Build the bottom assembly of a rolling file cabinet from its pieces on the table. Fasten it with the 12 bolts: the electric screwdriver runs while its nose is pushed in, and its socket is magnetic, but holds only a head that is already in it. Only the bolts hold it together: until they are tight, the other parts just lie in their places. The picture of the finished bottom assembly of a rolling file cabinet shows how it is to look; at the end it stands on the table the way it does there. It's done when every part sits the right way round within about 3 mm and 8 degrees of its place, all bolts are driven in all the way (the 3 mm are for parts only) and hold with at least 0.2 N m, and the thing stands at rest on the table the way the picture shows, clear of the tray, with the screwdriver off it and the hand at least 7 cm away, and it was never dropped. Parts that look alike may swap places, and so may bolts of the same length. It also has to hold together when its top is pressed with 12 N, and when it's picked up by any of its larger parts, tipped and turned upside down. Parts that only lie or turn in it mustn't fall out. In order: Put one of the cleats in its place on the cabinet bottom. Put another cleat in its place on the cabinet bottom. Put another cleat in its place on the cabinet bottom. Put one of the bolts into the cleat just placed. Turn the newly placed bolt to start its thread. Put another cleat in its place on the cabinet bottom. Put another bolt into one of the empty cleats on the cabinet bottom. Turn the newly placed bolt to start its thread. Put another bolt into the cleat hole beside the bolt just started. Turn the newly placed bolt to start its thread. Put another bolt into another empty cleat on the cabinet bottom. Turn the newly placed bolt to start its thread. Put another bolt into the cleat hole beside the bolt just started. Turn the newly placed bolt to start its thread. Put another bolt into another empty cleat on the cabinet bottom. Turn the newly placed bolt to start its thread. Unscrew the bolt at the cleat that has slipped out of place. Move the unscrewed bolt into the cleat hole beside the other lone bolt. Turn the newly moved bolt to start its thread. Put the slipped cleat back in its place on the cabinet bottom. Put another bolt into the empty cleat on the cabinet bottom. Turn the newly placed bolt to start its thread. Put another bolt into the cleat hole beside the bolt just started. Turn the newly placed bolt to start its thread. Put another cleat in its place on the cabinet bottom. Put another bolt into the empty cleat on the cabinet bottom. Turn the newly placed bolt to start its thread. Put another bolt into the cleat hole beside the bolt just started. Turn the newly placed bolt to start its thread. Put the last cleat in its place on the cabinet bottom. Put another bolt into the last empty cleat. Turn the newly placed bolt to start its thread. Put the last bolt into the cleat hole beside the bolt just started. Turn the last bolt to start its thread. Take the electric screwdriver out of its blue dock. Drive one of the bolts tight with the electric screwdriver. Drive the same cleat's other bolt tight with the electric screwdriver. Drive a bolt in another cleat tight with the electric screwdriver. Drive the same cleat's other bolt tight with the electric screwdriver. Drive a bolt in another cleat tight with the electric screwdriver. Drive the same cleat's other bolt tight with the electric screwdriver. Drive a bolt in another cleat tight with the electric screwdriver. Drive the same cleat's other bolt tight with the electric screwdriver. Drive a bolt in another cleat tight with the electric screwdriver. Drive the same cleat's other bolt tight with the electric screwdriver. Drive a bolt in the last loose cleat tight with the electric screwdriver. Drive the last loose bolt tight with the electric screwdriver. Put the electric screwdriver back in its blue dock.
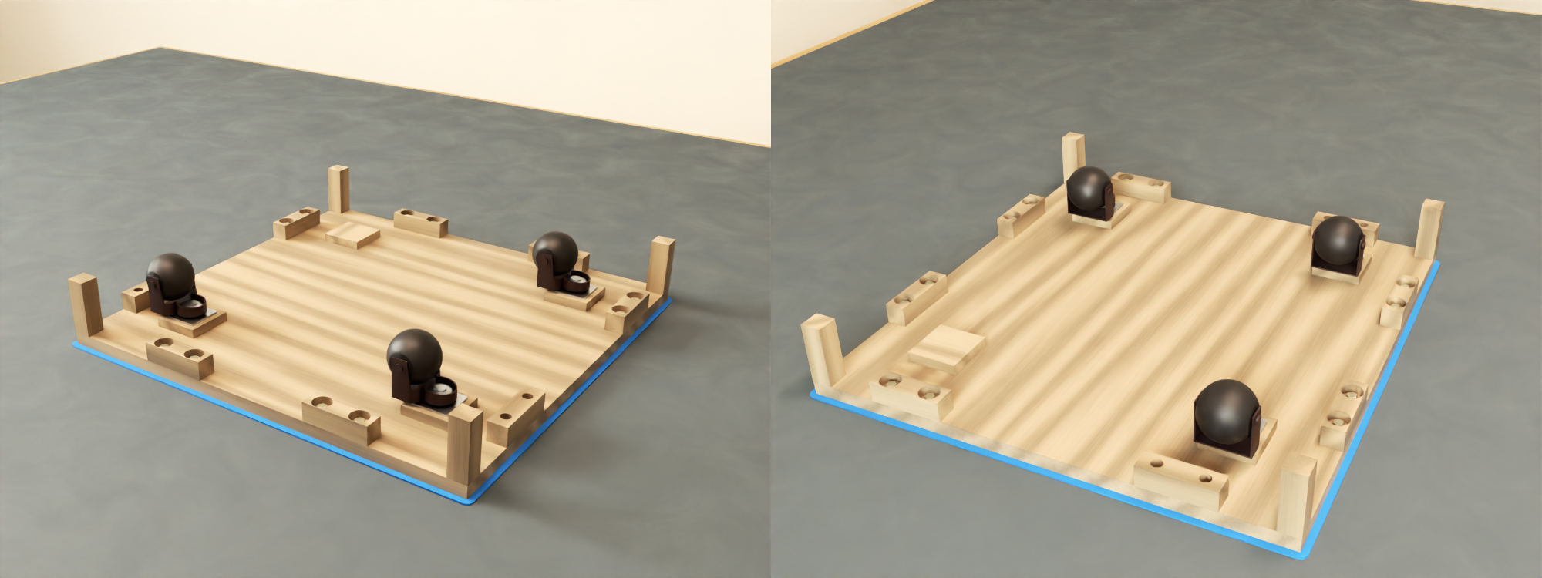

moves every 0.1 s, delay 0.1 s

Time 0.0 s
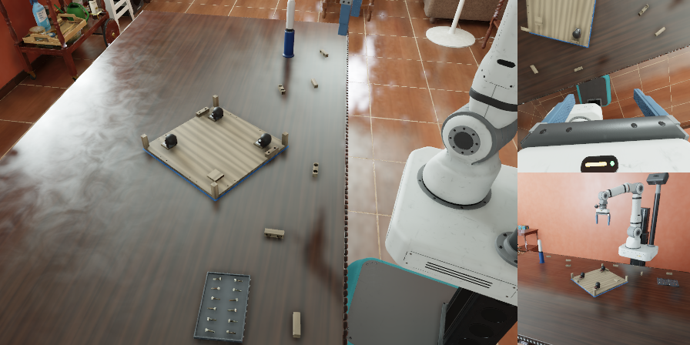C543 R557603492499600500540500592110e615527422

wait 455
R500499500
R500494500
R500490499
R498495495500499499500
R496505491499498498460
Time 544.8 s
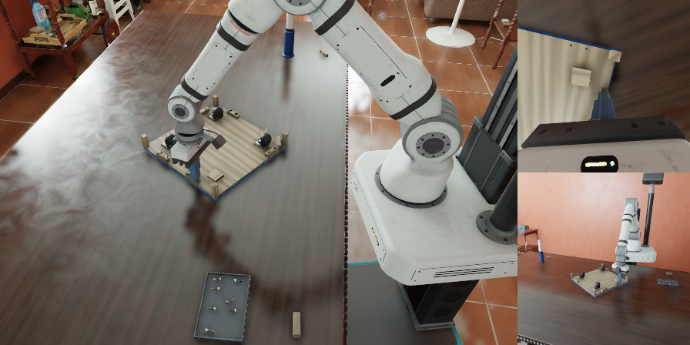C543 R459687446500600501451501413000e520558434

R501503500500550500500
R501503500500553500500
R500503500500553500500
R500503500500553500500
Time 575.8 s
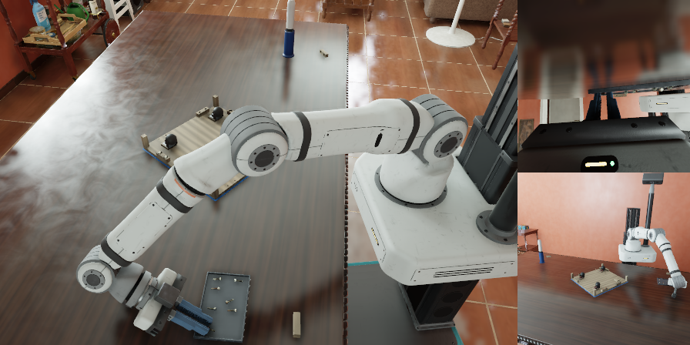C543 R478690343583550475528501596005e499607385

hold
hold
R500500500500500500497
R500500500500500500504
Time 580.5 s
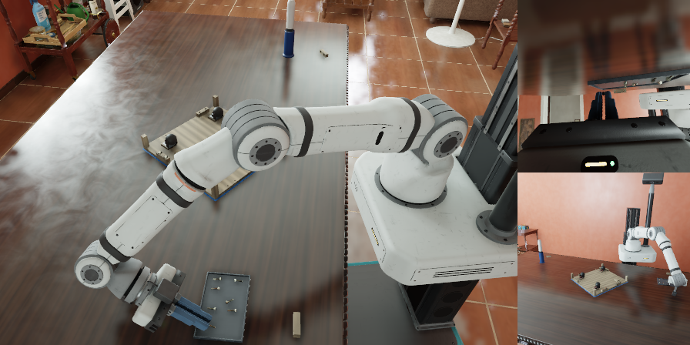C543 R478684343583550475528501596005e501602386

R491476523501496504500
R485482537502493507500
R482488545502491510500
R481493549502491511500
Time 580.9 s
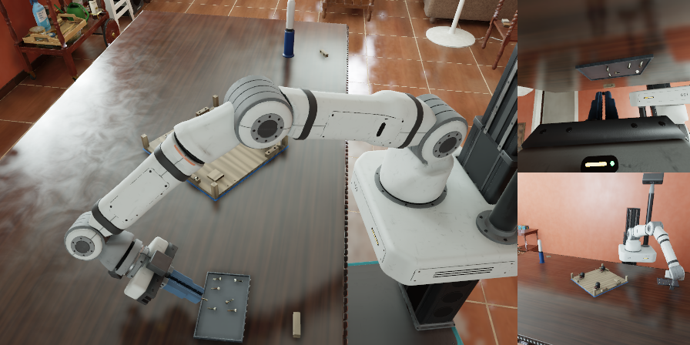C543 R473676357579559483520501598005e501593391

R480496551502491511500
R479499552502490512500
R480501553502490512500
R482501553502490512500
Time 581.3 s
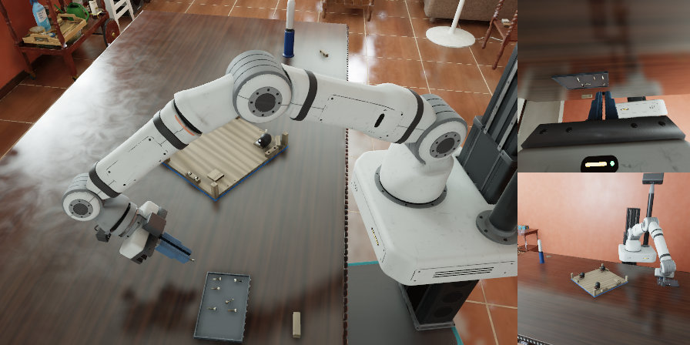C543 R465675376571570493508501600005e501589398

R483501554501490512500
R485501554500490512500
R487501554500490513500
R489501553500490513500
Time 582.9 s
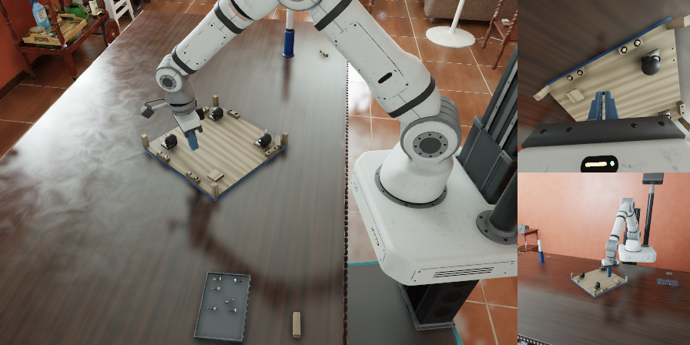C543 R459677470505600504453498588005e523557444

R516499549495491510500
R518498548494491510500
R521498546494491510500
R523498545494491510500
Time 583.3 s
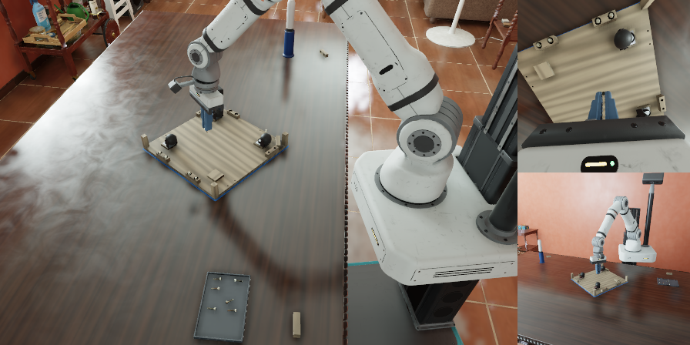C543 R467676491490599495442498581005e531555457

R524499544494492509500
R524499543494492508500
R524501540493492508500
R522503535494492507500
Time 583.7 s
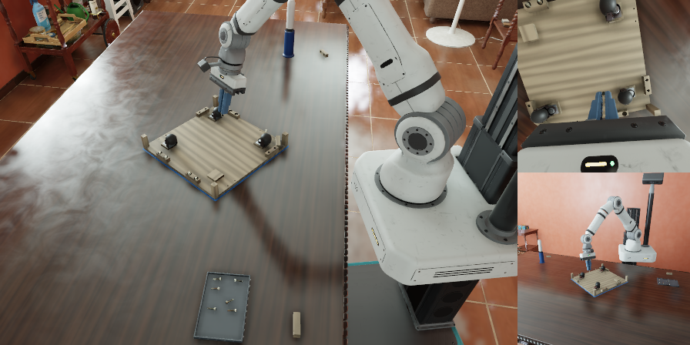C543 R476676507480597486434497575005e538556467

R520504530495493506500
R516507524496495505500
R511510519496496504500
R507511512
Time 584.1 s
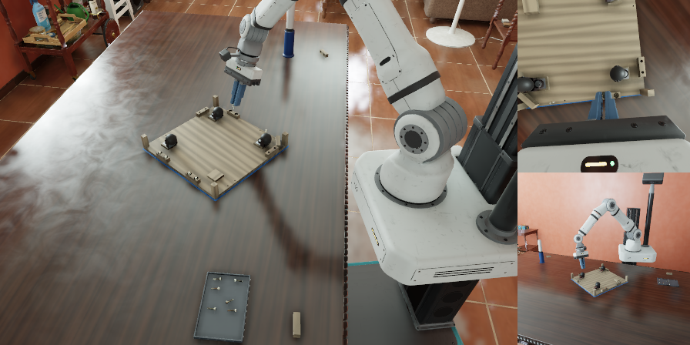C543 R484678520473594477427497569005e543560478

R503510506
R501507501
hold
hold
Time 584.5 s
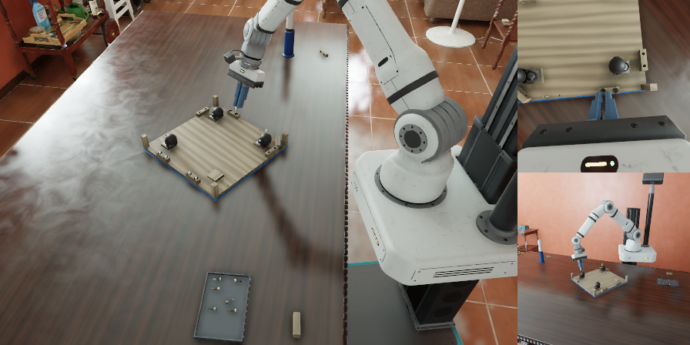C543 R485682522473593475427497568005e543564482

R500500500500499500500
R500500500
hold
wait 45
R500502500499500500500
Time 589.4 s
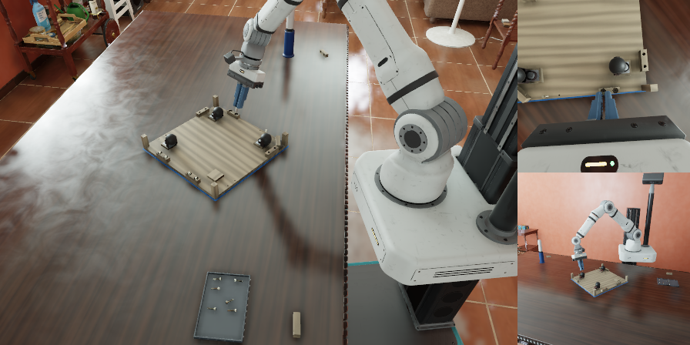C543 R485682522473593475426497567005e543564482

R500504500498500500500
R500505500
R500505499499499499500
R500505499
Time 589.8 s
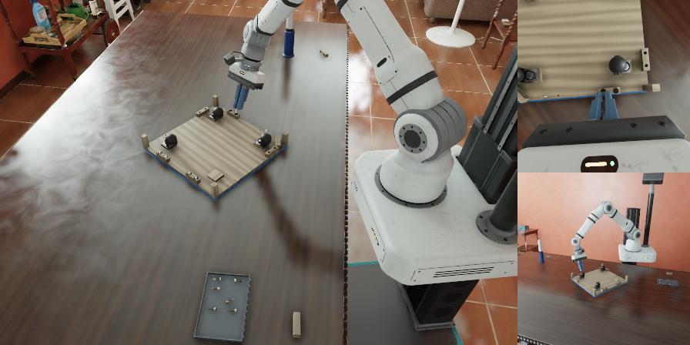C543 R485684522473593473426498567005e542565484

R499506499
R500504500
R500502500
R500502500
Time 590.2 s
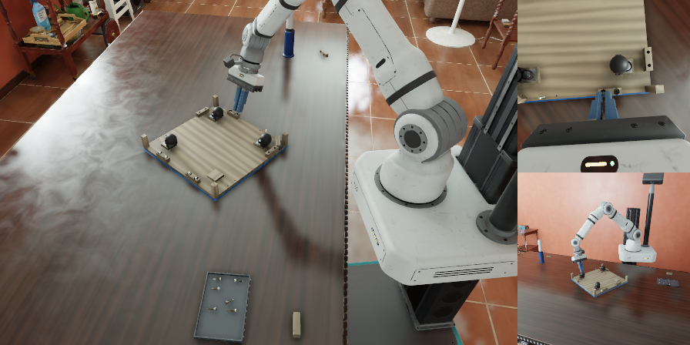C543 R485686522474593472425499567005e541567484

hold
R500502501
R501501500
R501501500
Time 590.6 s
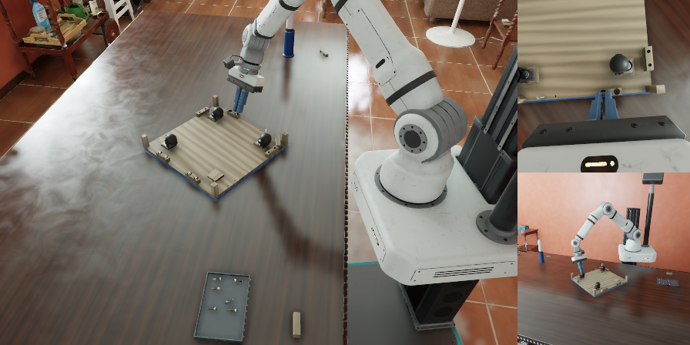C543 R485687522474593472425499567005e541567485

R500501500
R500502499
hold
R500501500
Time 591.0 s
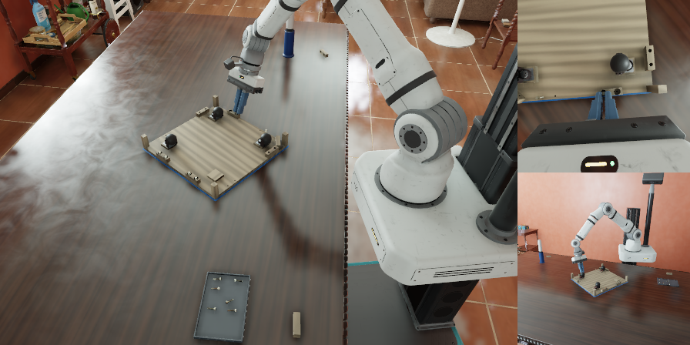C543 R485688521474593472425499567005e541568485

hold
hold
hold
hold
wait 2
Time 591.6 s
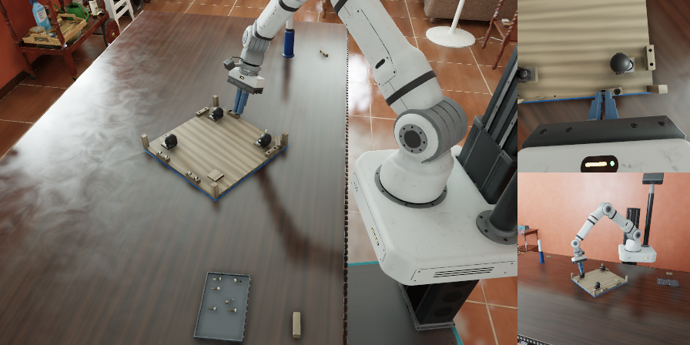C543 R485688521474593472425499567005e541568485

hold
hold
R500500500499500500514
R500500500499500500508
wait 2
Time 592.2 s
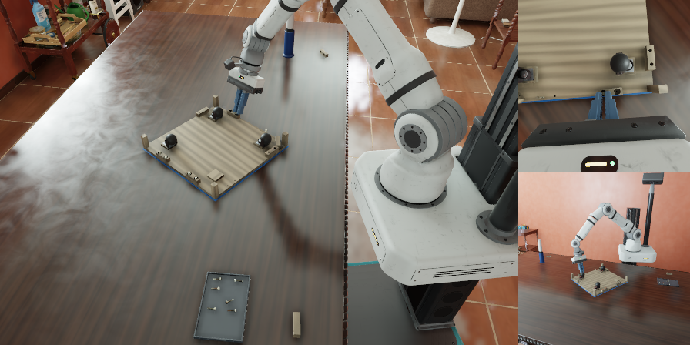C543 R485688522474592472425500567014e541568485

hold
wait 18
R500499500500500500503
R500498500501501500500
R500496500502502499500
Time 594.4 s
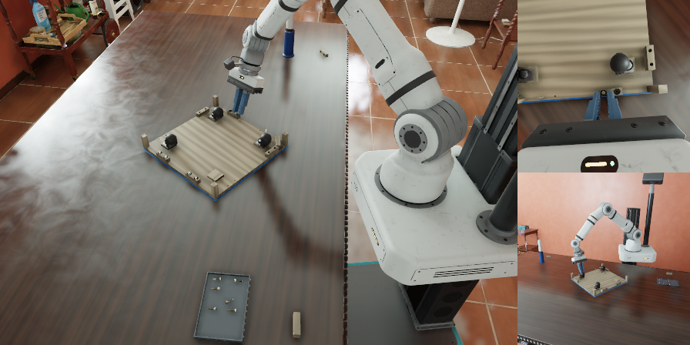C543 R485688522474592472425500567013e541568485

R500496500503504497500
R499498500504506496500
R499499500504507495500
R499499500505509494500
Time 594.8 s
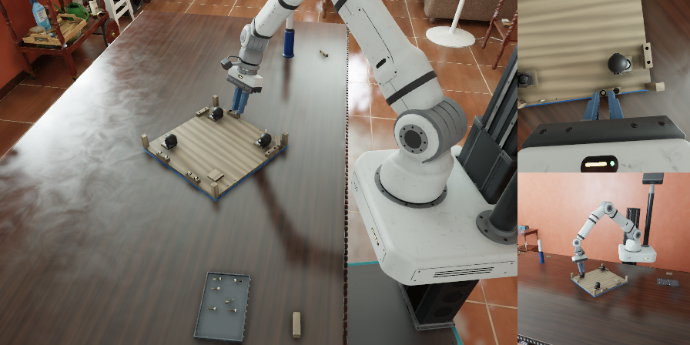C543 R485686522477595479431500573016e541565482

R499499499507511492500
R499499499507512491500
R499499499506511491500
R499499500506510492500
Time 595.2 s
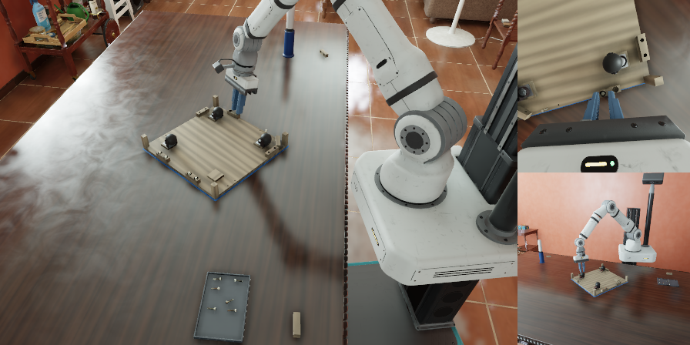C543 R484686521487599491444500583016e538563477

R500498499505509493500
R500498499504508493500
R500499499503507494500
R500500499502506495500
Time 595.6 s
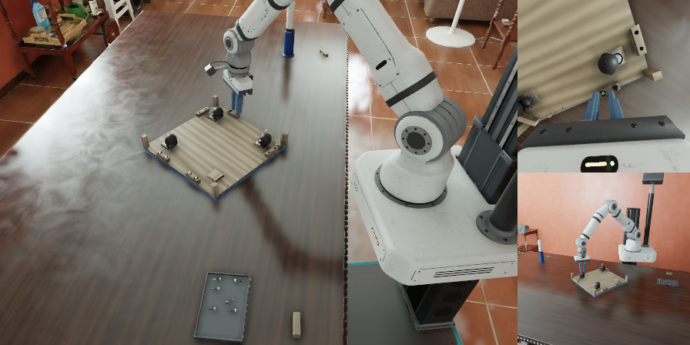C543 R484685521496600498455500589016e535563474

R500500499501504497500
R500500499501502498500
hold
R501499499500501499500
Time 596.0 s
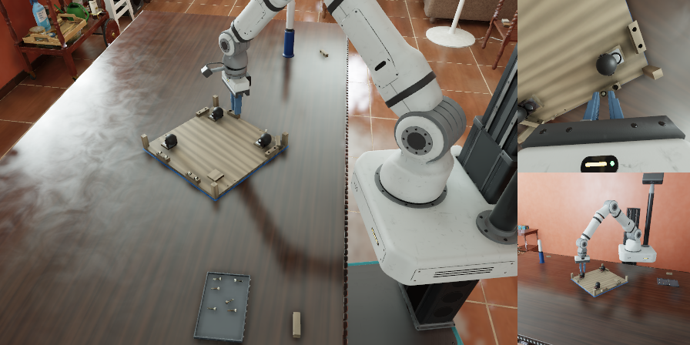C543 R484685520499600500458500591016e534563474

R501499500
hold
hold
hold
hold
hold
hold
hold
hold
hold
R500500500
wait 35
R500500500500500500494
R500501500
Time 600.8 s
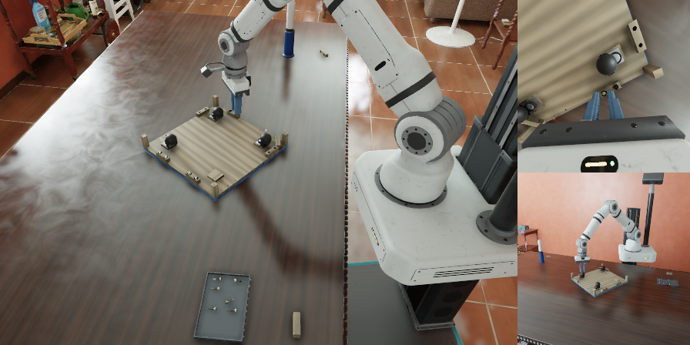C543 R484685520500600500459500591016e534563474

R500502501500500500494
R499502501500500500496
R499502500
hold
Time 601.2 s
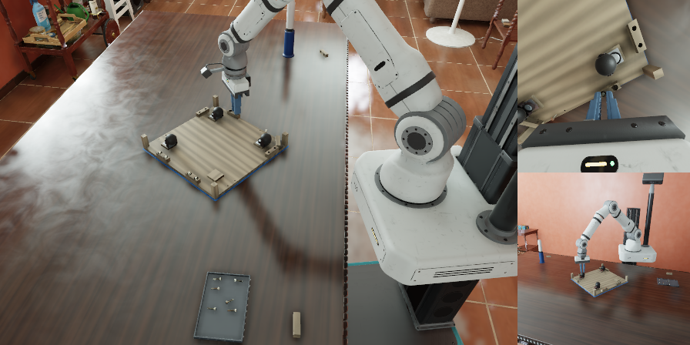C543 R484686521500600500459500591009e534564474

R500502500500500500497
hold
R500501500
R500501500
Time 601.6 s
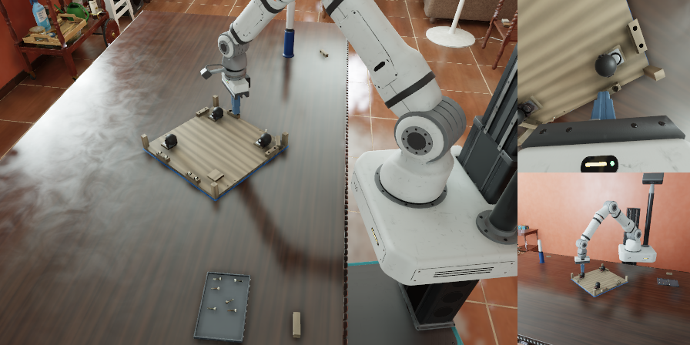C543 R484687521500600500459500591000e534564474

R500502500
hold
R500500500
hold
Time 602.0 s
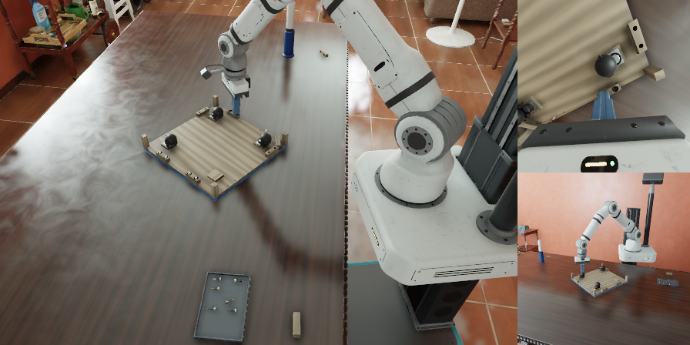C543 R484687521500600500459500591000e534564474

hold
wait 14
R500501500
R500502500
R500502499
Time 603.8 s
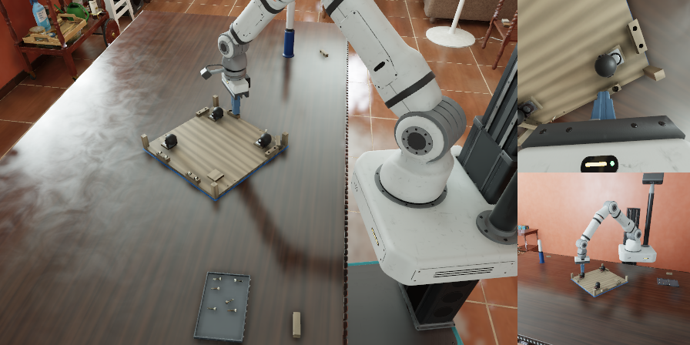C543 R484687521500600500459500591000e534564474

R501503498
R501503498
R501503499500497500500
R501503499500482500500
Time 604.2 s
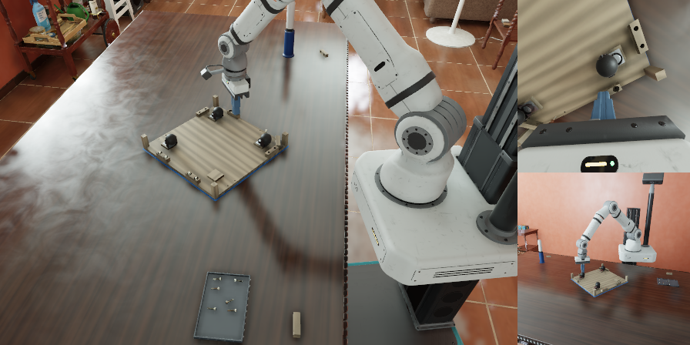C543 R484687520500600500459500591000e534564474

R501503500500466500500
R500503500500458500500
R500503500500456500500
R500503499500456499500
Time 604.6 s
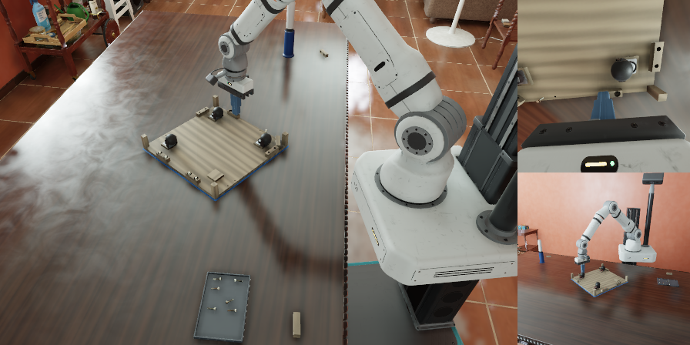C543 R484687521499600500421500561000e534564474

R500502499500457499500
R500502499500457500500
R500502500499459500500
R501502501499474500500
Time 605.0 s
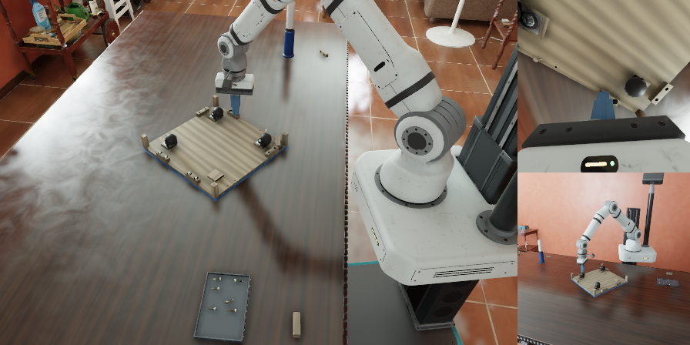C543 R484687520500600500400500502000e533564474

R500502501500488500500
R500502501500485500500
R500502500500475500500
R501502500500470500500
